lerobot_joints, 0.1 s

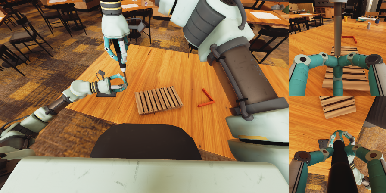R joints 109 -7 -80 65 -122 130 58, 476 114 358, -1 3 -100, -87 50 3, 22, tips 0 -17 146, 20 11 146, -16 8 147. L joints 29 53 -39 113 -65 39 -135, 474 110 203, 30 -95 -10, -81 -31 50, 0, tips 0 7 132, 6 -4 132, -8 -4 132. Torso joints 333. Base. Camera 99 4 598, 58 1 -81, 2 -100 0
{"right_j1.pos": 108.9, "right_j2.pos": -6.6, "right_j3.pos": -79.6, "right_j4.pos": 65.3, "right_j5.pos": -122.0, "right_j6.pos": 130.0, "right_j7.pos": 58.5, "right_grip.pos": 15, "right_thumb_x.pos": 0.0, "right_thumb_y.pos": -16.7, "right_thumb_z.pos": 145.6, "right_index_x.pos": 19.7, "right_index_y.pos": 11.1, "right_index_z.pos": 146.5, "right_middle_x.pos": -15.7, "right_middle_y.pos": 8.0, "right_middle_z.pos": 146.7, "left_j1.pos": 29.3, "left_j2.pos": 53.0, "left_j3.pos": -39.2, "left_j4.pos": 112.8, "left_j5.pos": -65.0, "left_j6.pos": 39.0, "left_j7.pos": -135.1, "left_grip.pos": 0, "left_thumb_x.pos": 0.0, "left_thumb_y.pos": 7.5, "left_thumb_z.pos": 132.0, "left_index_x.pos": 6.2, "left_index_y.pos": -4.5, "left_index_z.pos": 132.2, "left_middle_x.pos": -7.6, "left_middle_y.pos": -4.0, "left_middle_z.pos": 132.3, "t1.pos": 333.2, "forward.pos": 0.0, "left.pos": 0.0, "turn_left.pos": 0.0}

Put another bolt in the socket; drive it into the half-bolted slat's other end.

{"right_j1.pos": 108.8, "right_j2.pos": -6.6, "right_j3.pos": -79.6, "right_j4.pos": 65.4, "right_j5.pos": -122.0, "right_j6.pos": 130.0, "right_j7.pos": 58.6, "right_grip.pos": 5, "right_thumb_x.pos": 2.0, "right_thumb_y.pos": 0.2, "right_thumb_z.pos": 135.9, "right_index_x.pos": -9.2, "right_index_y.pos": -5.1, "right_index_z.pos": 126.5, "right_middle_x.pos": 8.2, "right_middle_y.pos": -1.0, "right_middle_z.pos": 132.7, "left_j1.pos": 29.5, "left_j2.pos": 53.1, "left_j3.pos": -39.2, "left_j4.pos": 113.0, "left_j5.pos": -65.0, "left_j6.pos": 38.9, "left_j7.pos": -134.7, "left_grip.pos": 0, "left_thumb_x.pos": 0.0, "left_thumb_y.pos": 2.5, "left_thumb_z.pos": 129.0, "left_index_x.pos": 0.1, "left_index_y.pos": 0.0, "left_index_z.pos": 127.2, "left_middle_x.pos": -1.5, "left_middle_y.pos": -0.8, "left_middle_z.pos": 128.1, "t1.pos": 333.2, "forward.pos": 0.0, "left.pos": 0.2, "turn_left.pos": 0.0}
